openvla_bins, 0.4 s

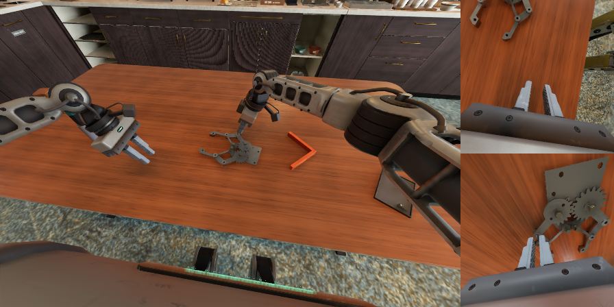R 43 -100 612, -29 51 81, -32 75 -58, 10. L -255 7 470, 42 60 68, -14 78 -61, 24. Base. Head 8 52. Camera 1238, 0 -61 -79

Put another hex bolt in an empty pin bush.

127 129 131 128 128 128 0 128 128 128 128 128 128 56 128 128 128 128 128
